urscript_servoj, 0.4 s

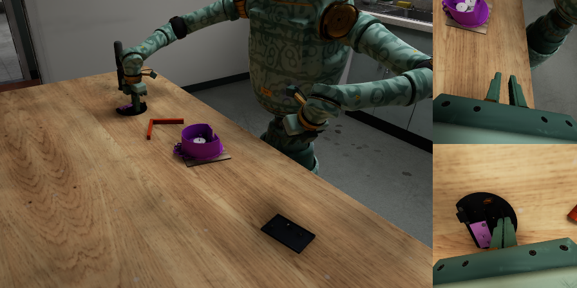R joints 66 46 -72 74 -140 95 169, 540 -354 18, -1 -3 -100, -15 99 -3, 1. L joints 34 78 -33 107 142 -97 125, 377 340 155, -14 -55 -82, -97 25 0, 16. Torso joints 298. Base. Camera 1037 912 649, -50 -70 -52, -82 57 2
servoj([1.1564, 0.8028, -1.2597, 1.2886, -2.4363, 1.6585, 2.9539]) # right
rq_move(253) # right
servoj([0.5860, 1.3627, -0.5799, 1.8721, 2.4726, -1.6994, 2.1765]) # left
rq_move(217) # left
set_torso([0.298])
set_base([0.000, 0.000, 0.0000])

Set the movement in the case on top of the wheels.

servoj([1.1376, 0.8022, -1.2204, 1.2972, -2.4663, 1.6864, 2.9389]) # right
rq_move(254) # right
servoj([0.5859, 1.3636, -0.5795, 1.8727, 2.4732, -1.6991, 2.1764]) # left
